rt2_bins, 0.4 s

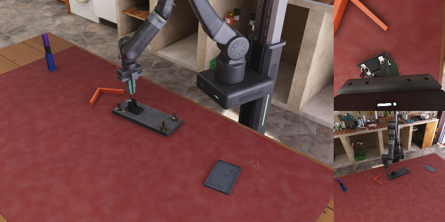R 520 -152 64, -1 4 -100, -99 -11 0, 6. Base. Camera 1079 1170 971, -40 -70 -59, -87 50 0

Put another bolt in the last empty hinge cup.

0 136 129 124 128 128 128 255 128 128 128
